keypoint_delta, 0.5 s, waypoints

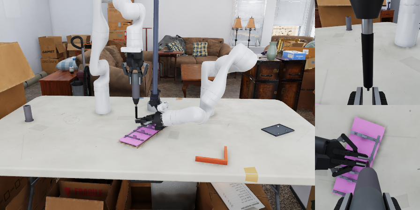R -105 292 1209, 0 100 1, -98 0 20, 38. L -85 501 1198, -86 26 45, 46 0 89, 12. Camera 585, 0 33 94, 100 0 0

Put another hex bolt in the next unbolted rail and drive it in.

R500499500491500502509500498 L508499495501503500501503501
